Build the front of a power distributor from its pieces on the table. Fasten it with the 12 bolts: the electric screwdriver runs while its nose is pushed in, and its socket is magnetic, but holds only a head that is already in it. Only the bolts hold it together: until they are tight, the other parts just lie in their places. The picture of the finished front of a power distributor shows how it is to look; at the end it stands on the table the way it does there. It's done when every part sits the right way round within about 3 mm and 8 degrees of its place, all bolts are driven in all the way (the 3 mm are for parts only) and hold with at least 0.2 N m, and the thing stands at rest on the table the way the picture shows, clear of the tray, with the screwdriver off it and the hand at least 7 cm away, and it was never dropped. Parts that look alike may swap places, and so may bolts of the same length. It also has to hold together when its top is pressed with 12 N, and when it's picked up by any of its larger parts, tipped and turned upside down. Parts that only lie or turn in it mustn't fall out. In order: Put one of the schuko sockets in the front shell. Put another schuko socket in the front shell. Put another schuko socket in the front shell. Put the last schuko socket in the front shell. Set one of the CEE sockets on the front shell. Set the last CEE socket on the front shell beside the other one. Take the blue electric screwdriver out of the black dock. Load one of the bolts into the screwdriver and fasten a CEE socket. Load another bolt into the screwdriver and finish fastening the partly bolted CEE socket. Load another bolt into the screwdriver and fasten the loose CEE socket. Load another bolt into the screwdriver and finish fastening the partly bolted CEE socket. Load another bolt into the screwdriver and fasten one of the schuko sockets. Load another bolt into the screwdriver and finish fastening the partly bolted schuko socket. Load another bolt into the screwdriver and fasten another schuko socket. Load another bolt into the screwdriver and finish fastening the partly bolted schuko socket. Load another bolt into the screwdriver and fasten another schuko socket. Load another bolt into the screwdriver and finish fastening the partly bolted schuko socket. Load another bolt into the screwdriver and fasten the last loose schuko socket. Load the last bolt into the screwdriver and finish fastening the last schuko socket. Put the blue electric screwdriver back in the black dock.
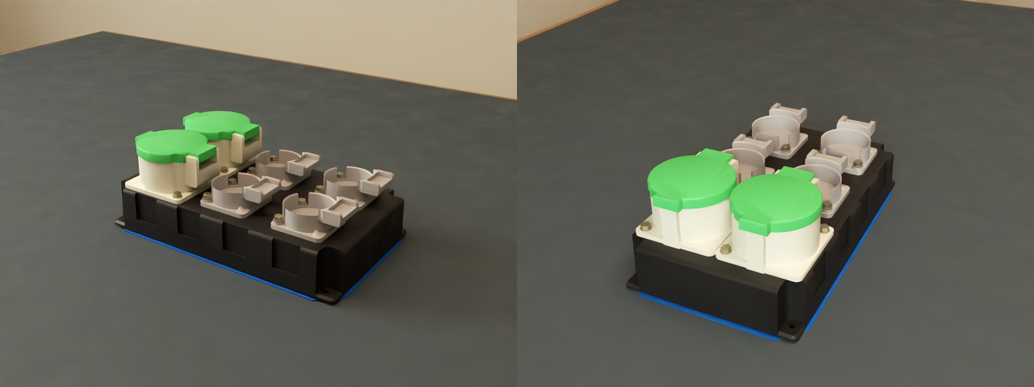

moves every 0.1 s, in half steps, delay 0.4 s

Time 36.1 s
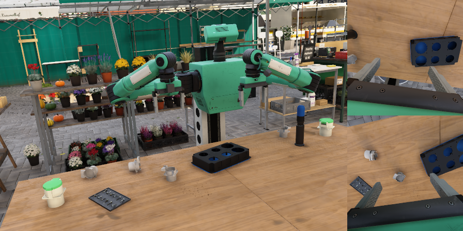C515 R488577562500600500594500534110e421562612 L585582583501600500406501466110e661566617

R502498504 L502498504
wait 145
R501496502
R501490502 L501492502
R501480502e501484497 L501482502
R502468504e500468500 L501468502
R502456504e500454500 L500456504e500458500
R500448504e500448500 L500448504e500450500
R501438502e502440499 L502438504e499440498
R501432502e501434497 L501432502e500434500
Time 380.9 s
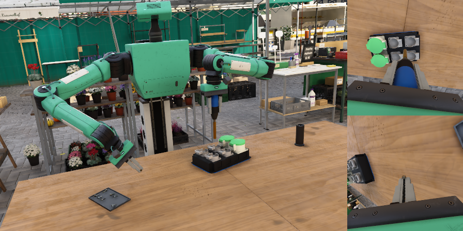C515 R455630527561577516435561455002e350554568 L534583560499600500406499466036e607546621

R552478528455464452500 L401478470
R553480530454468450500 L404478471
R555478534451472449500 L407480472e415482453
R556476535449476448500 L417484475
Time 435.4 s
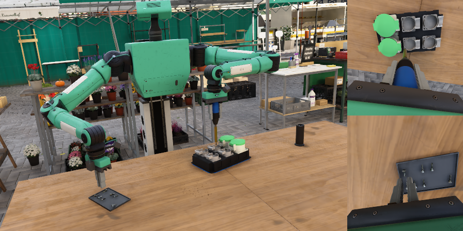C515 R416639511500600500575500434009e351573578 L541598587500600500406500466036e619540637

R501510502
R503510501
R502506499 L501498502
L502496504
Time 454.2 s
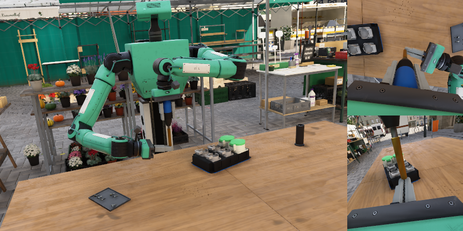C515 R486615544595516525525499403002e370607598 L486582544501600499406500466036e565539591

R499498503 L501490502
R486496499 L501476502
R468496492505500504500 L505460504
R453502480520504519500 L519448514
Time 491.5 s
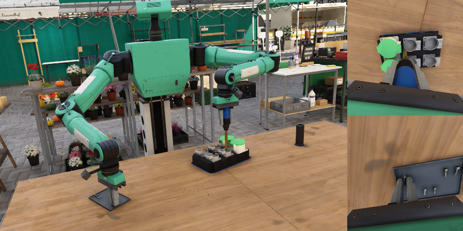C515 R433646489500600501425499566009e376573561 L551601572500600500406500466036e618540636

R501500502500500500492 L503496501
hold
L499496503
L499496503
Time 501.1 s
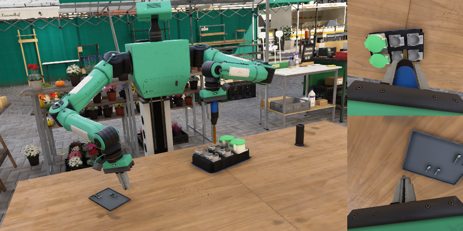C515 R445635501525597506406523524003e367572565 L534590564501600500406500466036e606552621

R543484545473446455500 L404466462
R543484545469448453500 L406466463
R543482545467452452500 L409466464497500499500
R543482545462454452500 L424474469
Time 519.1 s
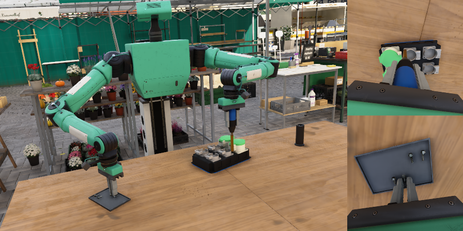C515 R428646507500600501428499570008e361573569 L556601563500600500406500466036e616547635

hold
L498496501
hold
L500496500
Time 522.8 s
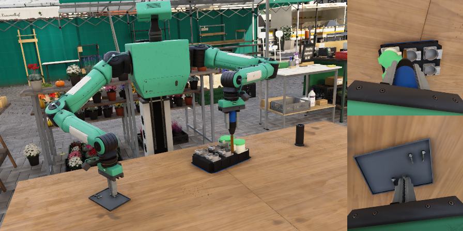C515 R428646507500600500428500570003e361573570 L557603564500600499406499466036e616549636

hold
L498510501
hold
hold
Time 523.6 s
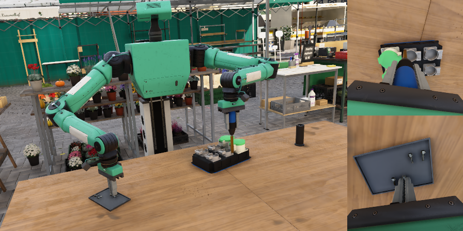C515 R428646507500600500428500570003e361573570 L556604564500600500406500466036e616549635

hold
hold
L502508504
hold
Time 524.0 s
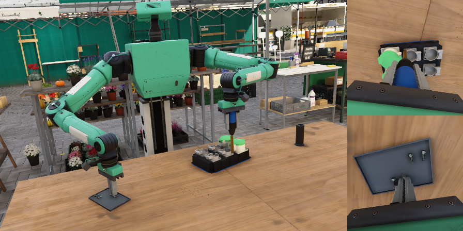C515 R428646507500600500428500570003e361573570 L556604564500600500406500466036e616549635

L501510502
L499510503
hold
hold
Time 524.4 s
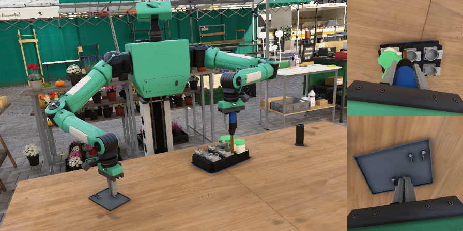C515 R428646507500600500428500570003e361573570 L556604564500600500406500466036e616549635

L501510502
hold
hold
hold
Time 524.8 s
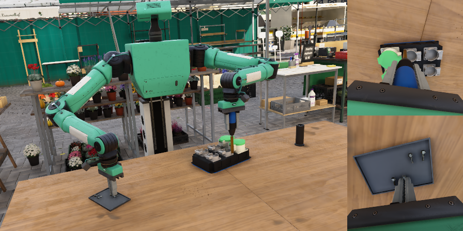C515 R428646507500600500428500570003e361573570 L556604564500600499406500465036e616549636

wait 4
Le452654517
hold
hold
hold
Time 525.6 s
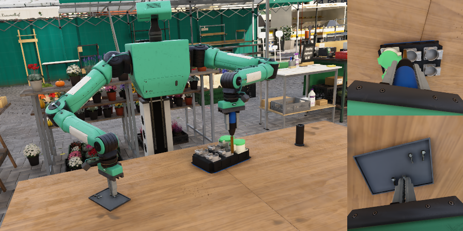C515 R428646507500600500428500570003e361574570 L556604564500600499406500466036e616549636

hold
hold
hold
hold
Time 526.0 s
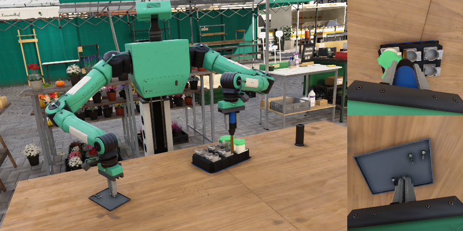C515 R428646507500600500428500570003e361573570 L556604564500600499406500466036e610568637

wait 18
R501498502
R501486502 L501498502
R504470503499498498500 L499482503e505482493
R516458509502484492500 L496464502e510462485
R533458523504468482500 L486448499e505458477
R548464533502452474500 L459442493e493450458
R556474540499440466500 L430452484e478446439
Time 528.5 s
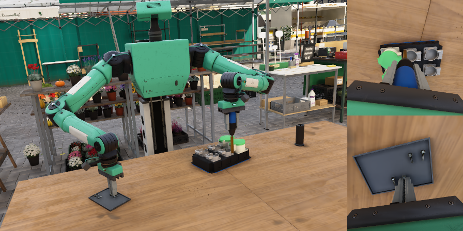C515 R428646507500600500428500570003e361573570 L556604564500600499406500466036e610568637

R558484539497434461500 L414460477e467448427
R555486534494436460500 L409466475
R552484533488436458500 L406468474e446470427
R552480533486438458500 L406470474500502500500e444458428
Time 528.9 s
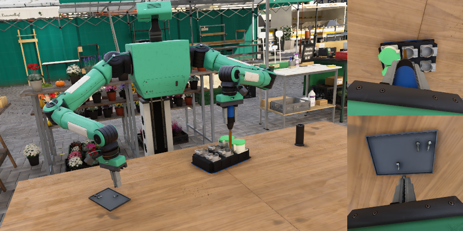C515 R434638511511599503416508553003e358571570 L553596563500600499406500466036e611560633

R551480534481440458500 L407468476
R549482535479442457500 L408470478
R547482531473444455500 L407468476e429480441
R547482531469446453500 L408468478e431454442
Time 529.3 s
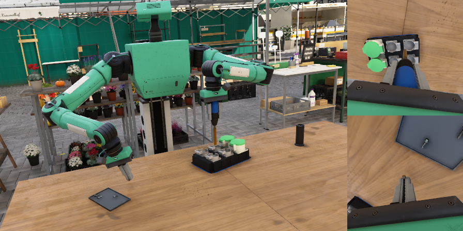C515 R445635518535593509407534510003e355572573 L534589557500600500406500466036e603551618

R547482531467450452500 L408468478e429448446
R547482531465454453500 L408470478
R546478529459456452500 L412470478
R548482533457458451500 L421476482
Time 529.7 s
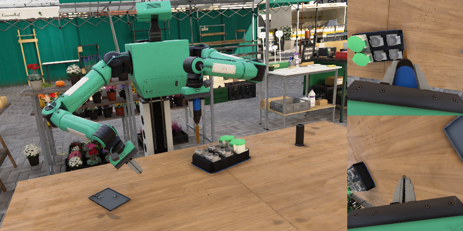C515 R455631524557581515427559466003e354576576 L515583552501600500406500467036e589545604

R548480533455462452500 L442486486
R548480533454466450500 L464498493
R551478534451472449500 L486508499
R554478536449474448500 L498510501
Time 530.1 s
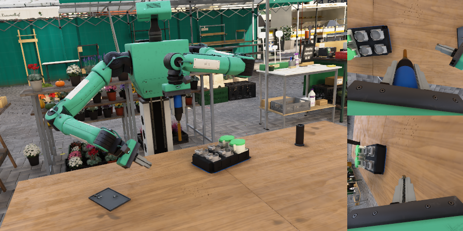C515 R465627530576562520466564431003e355582581 L495577546501600500406501467036e573537594

R556474540448478451500
R556472540451484452500 L502500504
R542466531465490465500 L500496504499500498500
R525466520479494479500
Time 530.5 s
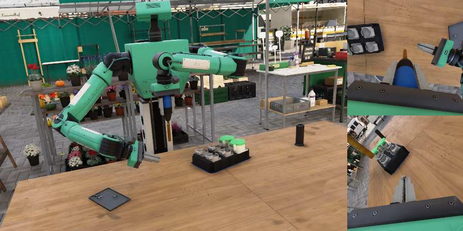C515 R475624536589539523506541409003e359593588 L486577544500600500406500467036e565537591

R511474508491498491500
R505488504
hold
hold
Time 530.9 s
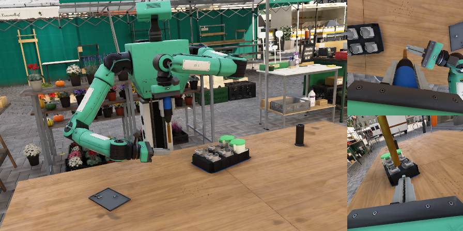C515 R485618543595518525525505403003e367604595 L486578544501600500406501467036e565538591

hold
hold
hold
hold
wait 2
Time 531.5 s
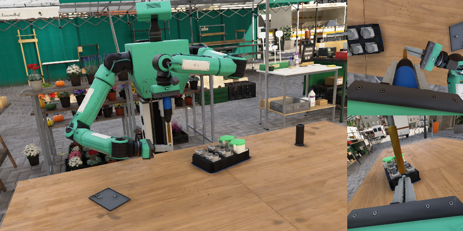C515 R487615544596515525526500403003e368605596 L486578544501600499406501467036e565537591

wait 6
L501500502
L502504504
L502506504
L504504503
L503506501
L501506502
L499508503
L500508504
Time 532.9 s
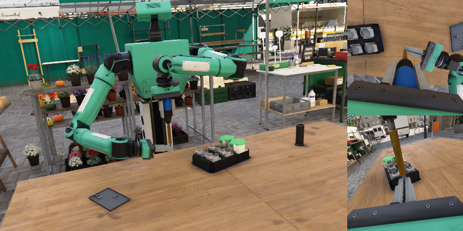C515 R487615544596515525526500403003e368605596 L486580544501600499406501467036e565538591

L502508504
L502506504
hold
L499504503
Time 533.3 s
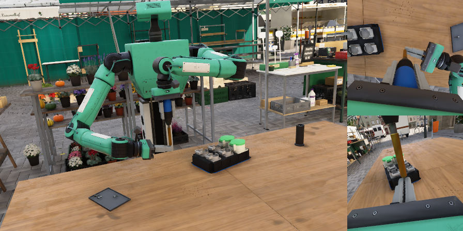C515 R487616544596516525526500403003e368605596 L486581544501600499406501467036e565539591

hold
L499502503
L499502503
L499504503
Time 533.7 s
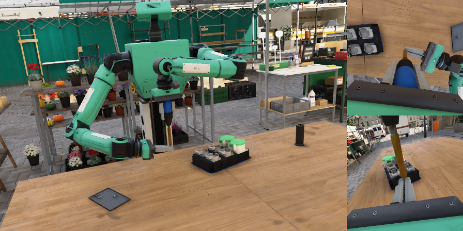C515 R487616544595516525525500403002e368605596 L486582544501600499406501467035e565540591

L502504504
hold
L502500504
Le503496501
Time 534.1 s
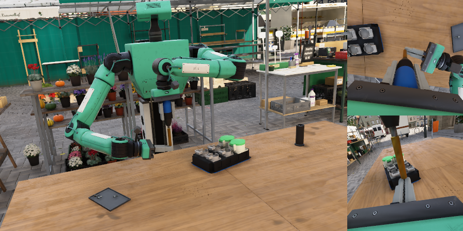C515 R487615544595516525526500403002e368605595 L486582544502600500406501467036e565540591

hold
hold
L502500504
hold
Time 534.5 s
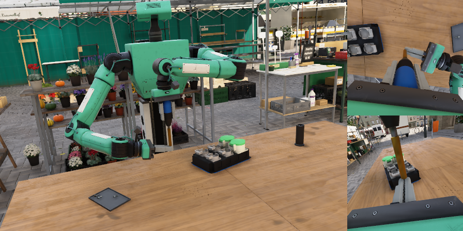C515 R487616544595516525526500403002e368605595 L486582544501600500406501467036e565540591

hold
hold
hold
hold
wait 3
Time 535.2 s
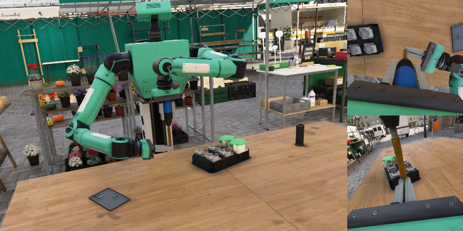C515 R487615544596516525526500403002e368605595 L486582544501600499406501467036e565539591

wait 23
R501496502500500500515
R501496502500500500511
hold
hold
R496500502 L501492502
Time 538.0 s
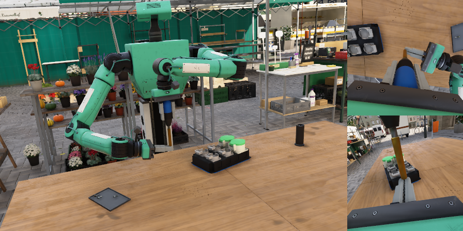C515 R487615544596515525526500403002e368605595 L486582544501600499406501467036e565539591

R483498498 L501478502
R467498491505502504500 L503460505
R457502480521506521500 L509442511
R453510473538510536500 L518430520e521460505
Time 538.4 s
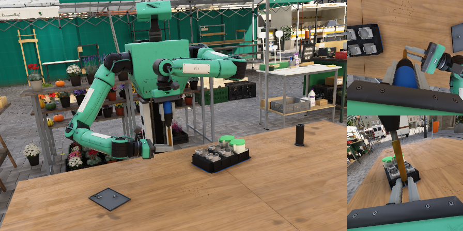C515 R487615544596515525526500403013e368605595 L486583544501600499406501467036e565539591

R454514466548516545500e468444458 L537424530e540436514
R456518465552520549496 L553424542e556430524
R458514466550524550500e480432461 L567436555e573428537
R460520474550528550500 L575464566e581456547
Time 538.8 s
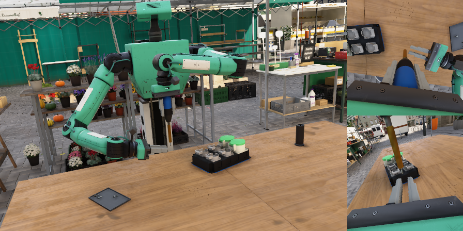C515 R481615542595519525524508403013e363602595 L487576544501600499406501467036e566536591

R462520473549534548500 L579486568501498502500
R462512468548538549500 L577500565
R464514472545540548500 L574524564
R465514474541542548500 L567546559
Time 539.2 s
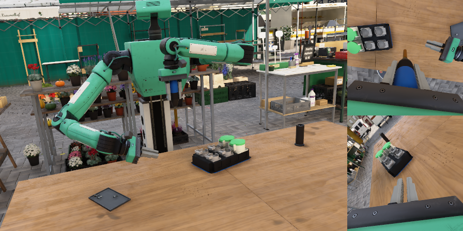C515 R471619534588541523502546411008e357588587 L496562552501600499406500467036e577522596

R464514472538546548500 L554570548e555538545
R463512470535550547500 L541584537
R461512471533552543500 L532594528
R463514475529554544500 L525596525
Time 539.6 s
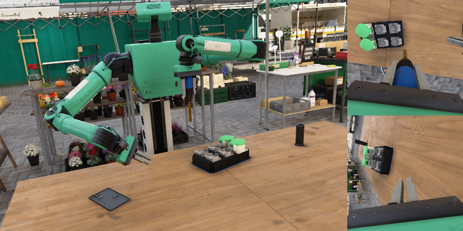C515 R463623528575563520462567436008e354580580 L512563565500600499406500466036e594523607

R464510472526558543500 L519582517
R464510472521560543500 L514566513
R461512471519562542500 L508548510
R458512470515564540500 L503532505
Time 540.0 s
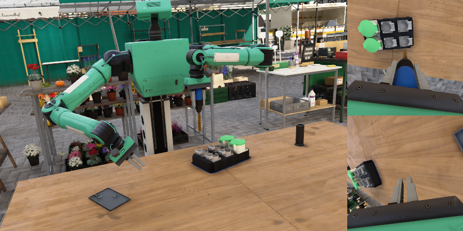C515 R456626522558580516424560474008e354572575 L521580573500600499406500466036e604532615

R456510470511564537500 L499516503
R455510468507566537500
R453512464502566537500
R454514466499562535500
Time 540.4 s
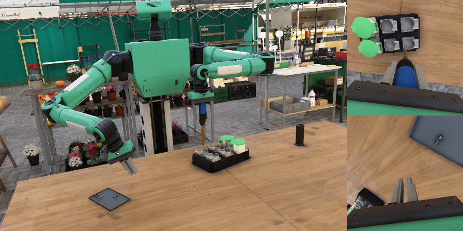C515 R448629515537593510408534519008e357568570 L524595575500600499406500466036e606541619

R461520471498548526500
R471524480498532517500
R484524491499516510500
R495518498
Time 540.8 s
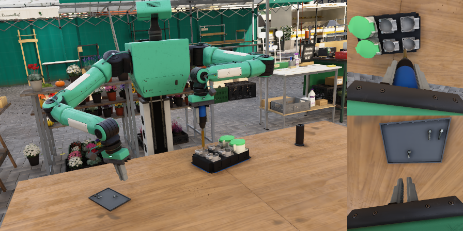C515 R438632508514599504422509562008e360567567 L524598575500600499406500466036e606542619

R501508502
hold
hold
hold
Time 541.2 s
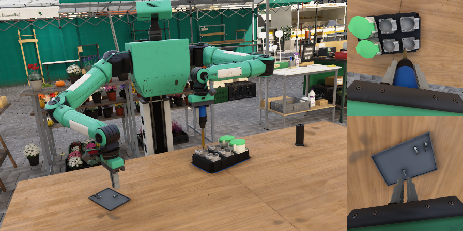C515 R432637503501600501439499580008e363568565 L524598575500600499406500466036e606542619

hold
hold
hold
hold
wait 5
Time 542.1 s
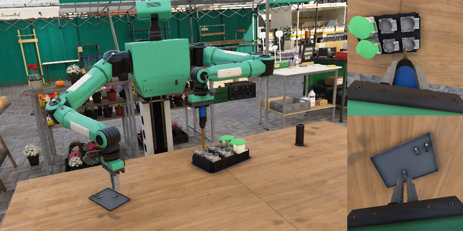C515 R432638503500600501439499580008e364569565 L524598575500600499406500466036e606542619

hold
hold
hold
hold
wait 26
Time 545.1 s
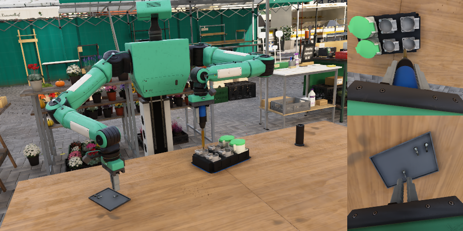C515 R432638503500600501439499580008e364569565 L524598575500600499406500466036e606542619

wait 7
R501500502
R501508502498494501500 L502500504
R502518504498488501500 L505504504
R502522504500486500500 L504508503
R501522502500486500500 L502508504
R501518502498490501500 L499506503
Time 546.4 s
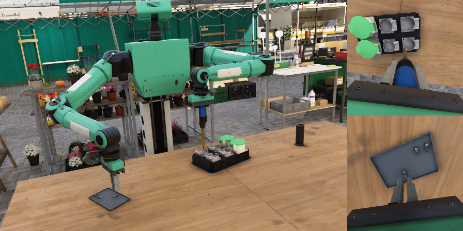C515 R432639503500600501439500579008e364569565 L524598575500600499406500466036e606542619

R499514503 L499506503
R499512503499498498500 L501504502
R501510502
R501506502500500500500
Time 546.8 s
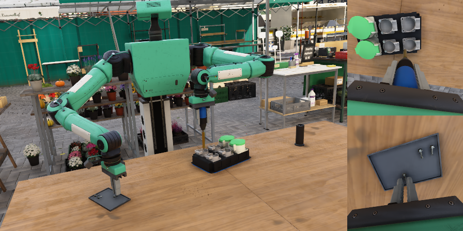C515 R432643503500600500432500573008e365570565 L525600575500600499406500466036e606543620

L502496504
hold
L500498504
L497496504
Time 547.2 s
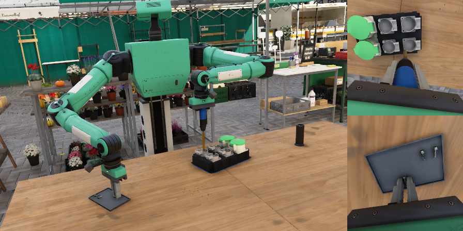C515 R432646503500600500431500572008e365571566 L525601575500600499406500466036e606544620

hold
L498496501
L499496498
L502496499
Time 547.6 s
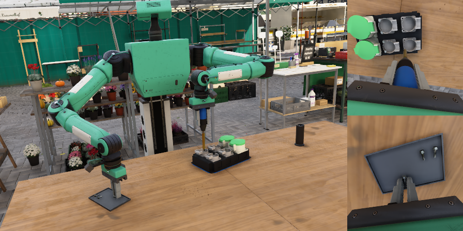C515 R432646503500600500431500572008e366571566 L525601576500600499406500466036e606544620

R501500502500500500491
hold
L502496504
hold
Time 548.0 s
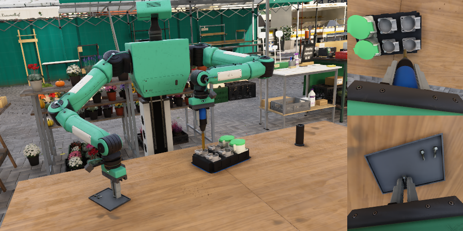C515 R432646503500600500431500572008e366571566 L524601575500600499406500466036e606544620

hold
hold
hold
hold
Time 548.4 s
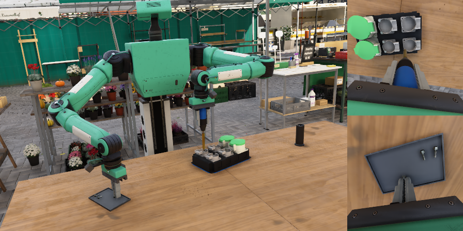C515 R432646503500600500431500572003e366571566 L525601575500600499406500466036e606544620

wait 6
L499502503
L499506503
L499510503
L501510502
L501512502
hold
hold
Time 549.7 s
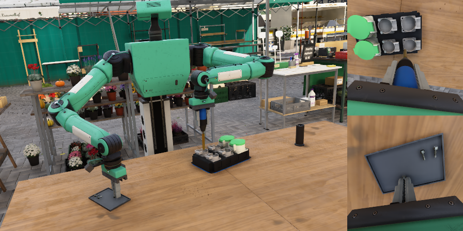C515 R432646503500600500431500572003e366571566 L524602576500600499406500466036e606544620

L501506502
L501508502
L499508503
L499508503
